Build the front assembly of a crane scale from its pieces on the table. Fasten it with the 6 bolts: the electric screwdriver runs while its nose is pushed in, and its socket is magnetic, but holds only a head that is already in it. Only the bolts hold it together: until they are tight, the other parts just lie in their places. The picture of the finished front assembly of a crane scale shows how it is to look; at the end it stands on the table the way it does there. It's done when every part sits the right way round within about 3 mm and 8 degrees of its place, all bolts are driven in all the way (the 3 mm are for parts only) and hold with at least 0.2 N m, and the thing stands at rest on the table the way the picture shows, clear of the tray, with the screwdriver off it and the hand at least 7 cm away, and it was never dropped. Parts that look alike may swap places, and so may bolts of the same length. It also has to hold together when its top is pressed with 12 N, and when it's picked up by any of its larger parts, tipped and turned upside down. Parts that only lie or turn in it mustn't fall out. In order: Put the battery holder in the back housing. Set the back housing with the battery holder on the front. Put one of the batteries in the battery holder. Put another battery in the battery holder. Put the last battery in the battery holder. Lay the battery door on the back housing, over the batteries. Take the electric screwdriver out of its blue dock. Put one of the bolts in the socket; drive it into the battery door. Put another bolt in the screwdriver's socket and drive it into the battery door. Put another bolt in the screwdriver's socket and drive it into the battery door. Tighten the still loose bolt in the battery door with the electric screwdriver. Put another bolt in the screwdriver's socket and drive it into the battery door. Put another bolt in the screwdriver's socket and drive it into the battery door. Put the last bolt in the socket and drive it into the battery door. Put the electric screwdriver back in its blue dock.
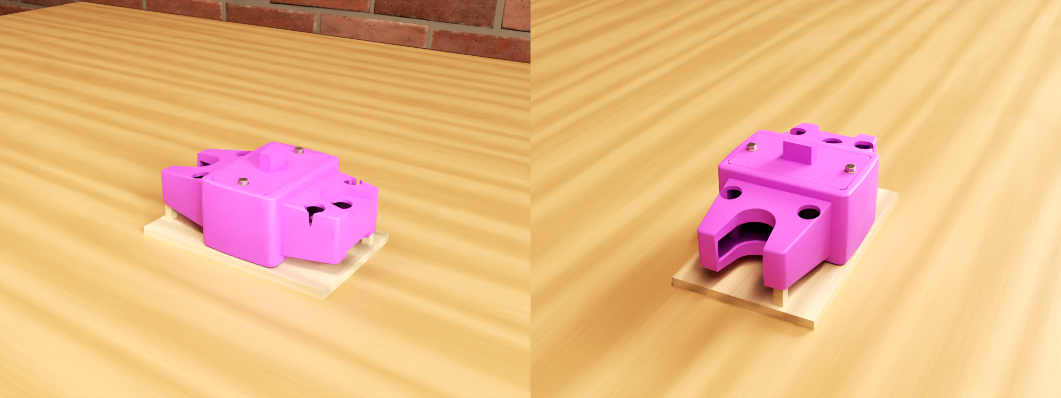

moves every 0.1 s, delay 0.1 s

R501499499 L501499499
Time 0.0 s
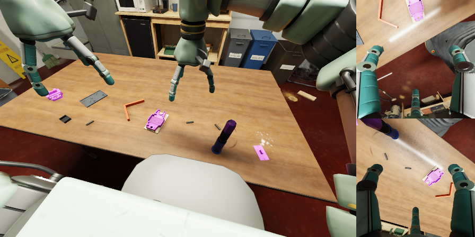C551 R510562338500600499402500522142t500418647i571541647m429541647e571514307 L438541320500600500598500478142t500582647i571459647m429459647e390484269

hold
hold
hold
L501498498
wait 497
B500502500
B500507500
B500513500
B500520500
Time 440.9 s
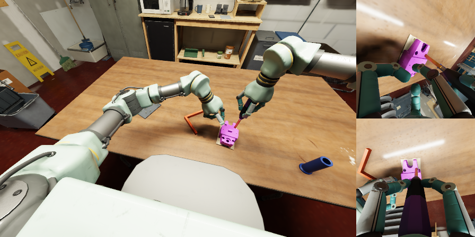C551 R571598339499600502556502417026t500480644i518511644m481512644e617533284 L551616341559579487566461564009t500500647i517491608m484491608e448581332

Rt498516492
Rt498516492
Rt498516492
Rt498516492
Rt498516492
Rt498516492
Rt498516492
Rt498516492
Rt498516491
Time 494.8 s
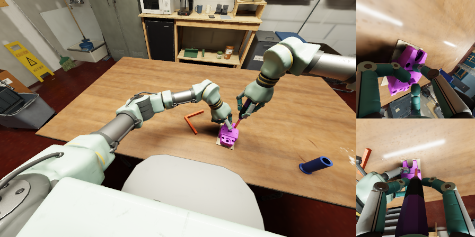C551 R572598339499600502556502417031t500476647i520511646m479512646e617534284 L563625341560579487566460564009t500500647i517491608m484491608e460584330

hold
hold
hold
hold
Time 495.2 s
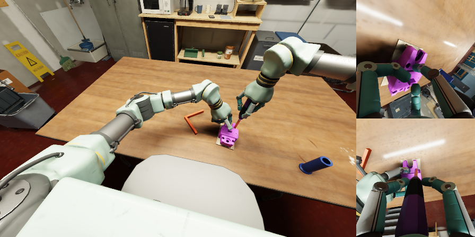C551 R572598339499600501556502417031t500476647i520511646m479512646e617534284 L563625341560579487566460564009t500500647i517491608m484491608e460584330

hold
hold
hold
hold
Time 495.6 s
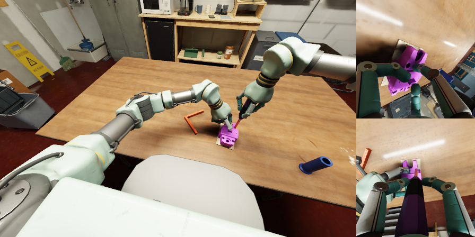C551 R572598339499600502556502417031t500476647i520511646m479512646e617534284 L563625341559579487566460564009t500500647i517491608m484491608e460584330

hold
hold
hold
hold
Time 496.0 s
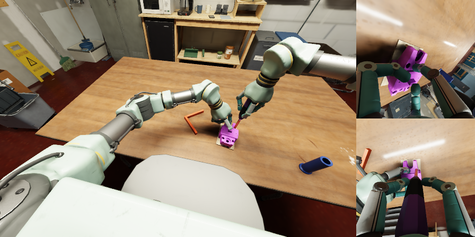C551 R572598339499600501556502417031t500476647i520511646m479512646e617534284 L563625341560579487566460564009t500500647i517491608m484491608e460584330

hold
hold
hold
hold
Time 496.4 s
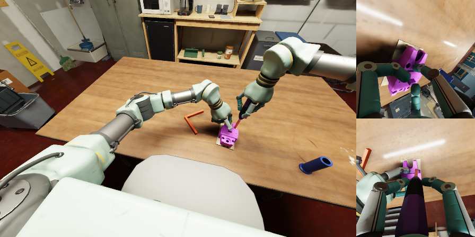C551 R572598339499600502556502417031t500476647i520511646m479512646e617534284 L563626341560579487566460564009t500500647i517491608m484491608e460584330

hold
hold
hold
hold
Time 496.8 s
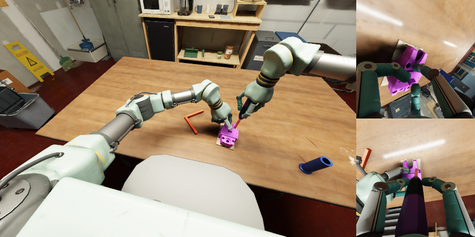C551 R572598339499600502556502417032t500476647i520511646m479512646e617534284 L563625341559579487566460564009t500500647i517491608m484491608e461584330

hold
hold
hold
hold
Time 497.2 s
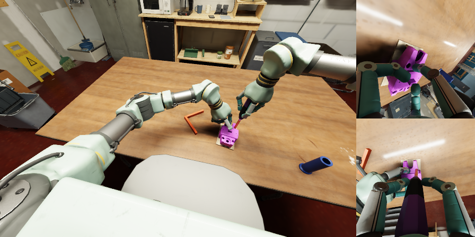C551 R572598339499600502556502417031t500476647i520511646m479512646e617534284 L563625341560579487566460564009t500500647i517491608m484491608e460584330

hold
hold
hold
hold
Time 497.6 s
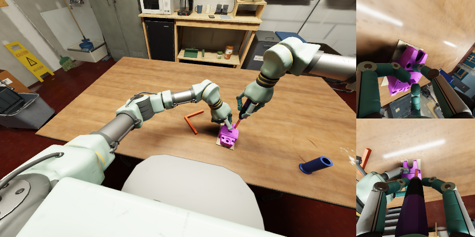C551 R572598339499600501556502417031t500476647i520511646m479512646e617534284 L563625341560579487566460564009t500500647i517491608m484491608e460584330

hold
hold
hold
hold
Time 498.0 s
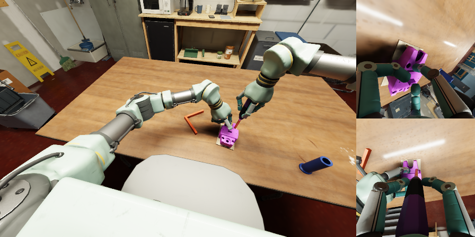C551 R572598339499600502556502417031t500476647i520511646m479512646e617534284 L563625341559579487566460564009t500500647i517491608m484491608e460584330

hold
hold
hold
hold
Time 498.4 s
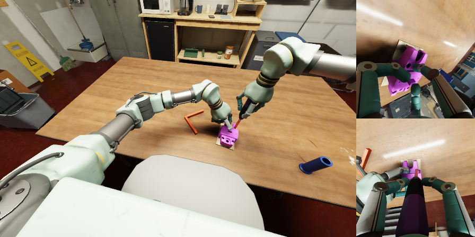C551 R572598339499600502556502417031t500476647i520511646m479512646e617534284 L563625341560579487566460564009t500500647i517491608m484491608e460584330

hold
hold
hold
hold
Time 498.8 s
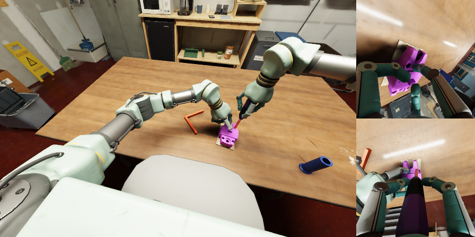C551 R572598339499600501556502417031t500476647i520511646m479512646e617534284 L563625341560579487566460564009t500500647i517491608m484491608e460584330

hold
hold
hold
hold
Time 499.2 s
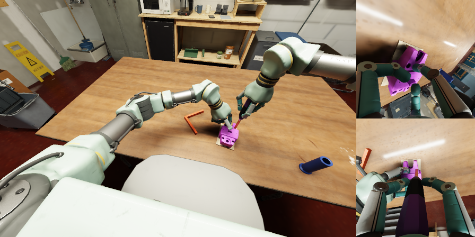C551 R572598339499600501556502417031t500476647i520511646m479512646e617534284 L563625341560579487566460564009t500500647i517491608m484491608e460584330

hold
hold
hold
hold
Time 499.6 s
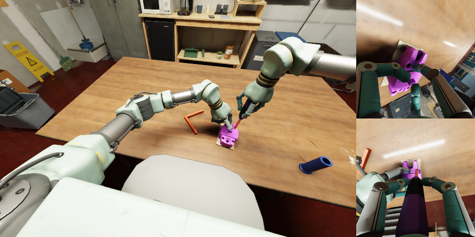C551 R572598339499600502556502417031t500476647i520511646m479512646e617534284 L563625341560579487566460564009t500500647i517491608m484491608e460584330

hold
hold
hold
hold
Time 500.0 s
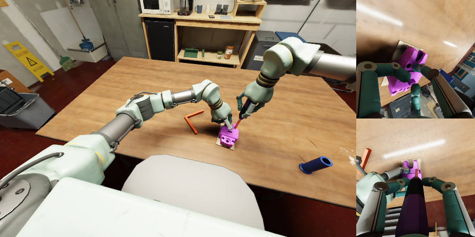C551 R572598339499600502556502417031t500476647i520511646m479512646e617534284 L563625341559579487566461564009t500500647i517491608m484491608e460584330

hold
hold
hold
hold
hold
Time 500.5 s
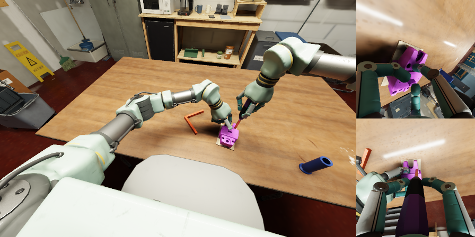C551 R572598339499600502556502417032t500476647i520511646m479512646e617534284 L563625341559579487566461564009t500500647i517491608m484491608e460584330

hold
hold
hold
hold
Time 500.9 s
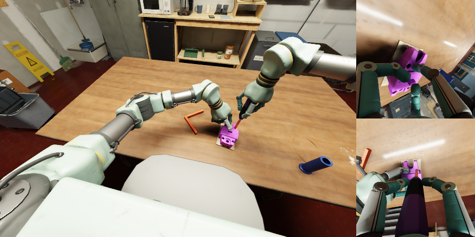C551 R572598339499600502556502417031t500476647i520511646m479512646e617534284 L563625341559579487566461564009t500500647i517491608m484491608e461584330

hold
hold
hold
hold
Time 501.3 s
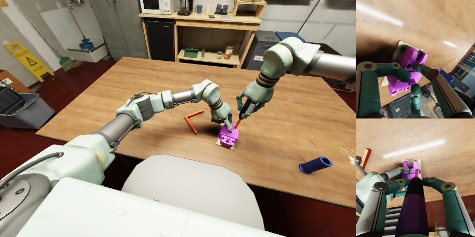C551 R572598339499600502556502417031t500476647i520511646m479512646e617534284 L563625341559579487566461564009t500500647i517491608m484491608e461584330

hold
hold
hold
hold
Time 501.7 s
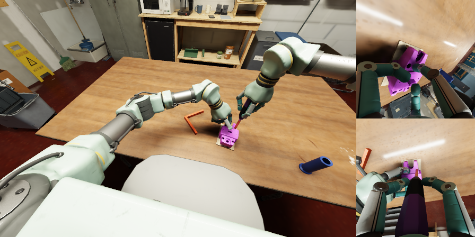C551 R572598339499600502556502417031t500476647i520511646m479512646e617534284 L563625341559579487566461564009t500500647i517491608m484491608e461584330

hold
hold
hold
hold
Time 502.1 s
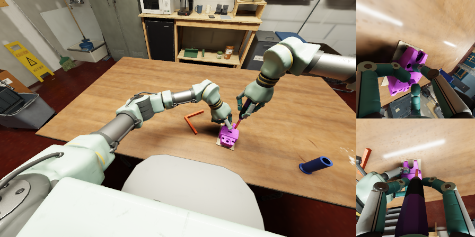C551 R572598339499600501556502417031t500476647i520511646m479512646e617534284 L563625341560579487566460564009t500500647i517491608m484491608e460584330

hold
hold
hold
hold
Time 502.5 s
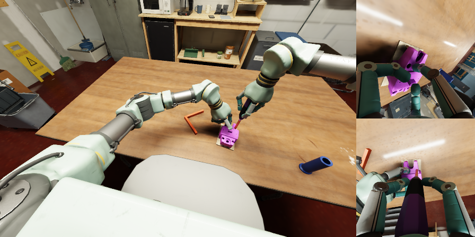C551 R572598339499600502556502417031t500476647i520511646m479512646e617534284 L563626341559579487566461564009t500500647i517491608m484491608e460584330

hold
hold
hold
hold
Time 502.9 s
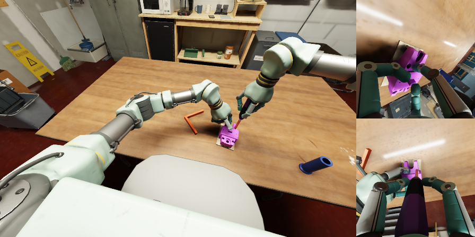C551 R572598339499600502556502417031t500476647i520511646m479512646e617534284 L563626341559579487566461564009t500500647i517491608m484491608e460584330

hold
hold
hold
hold
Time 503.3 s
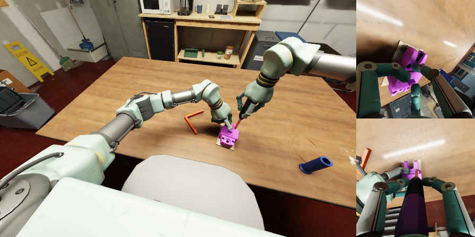C551 R572598339499600502556502417031t500476647i520511646m479512646e617534284 L563625341560579487566461564009t500500647i517491608m484491608e460584330

hold
hold
hold
hold
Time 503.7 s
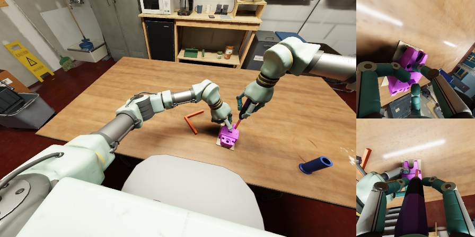C551 R572598339499600501556502417032t500476647i520511646m479512646e617534284 L563625341560579487566460564009t500500647i517491608m484491608e460584330

hold
hold
hold
hold
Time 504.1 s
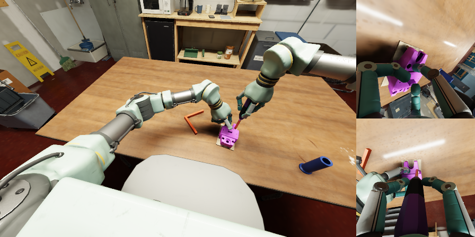C551 R572598339499600502556502417031t500476647i520511646m479512646e617534284 L563626341559579487566461564009t500500647i517491608m484491608e460584330

hold
hold
hold
hold
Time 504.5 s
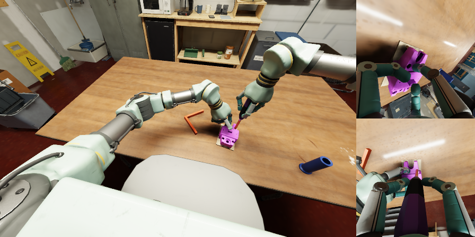C551 R572598339499600501556502417031t500476647i520511646m479512646e617534284 L563626341560579487566460564009t500500647i517491608m484491608e460584330

hold
hold
hold
hold
